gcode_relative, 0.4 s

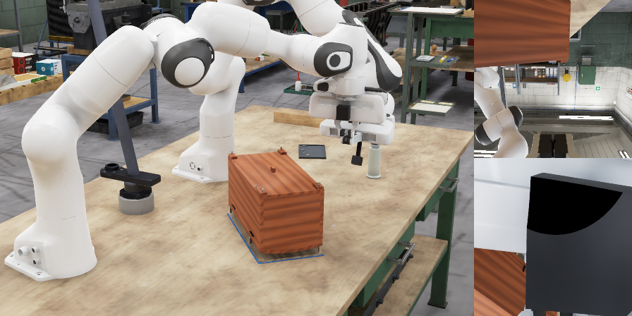R 544 212 247, 0 0 -100, 99 10 0, 11. L 545 225 221, -3 -99 -15, 100 -3 0, 2. Camera 1131 -1455 757, -46 83 -32, 88 48 -1

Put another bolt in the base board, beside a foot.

T1 G91 G1 X0.4 Y-0.4 Z-2.0
T2 G91 G1 X0.0 Y-0.1 Z0.0 A0.0 B0.0 C0.0 S0.1
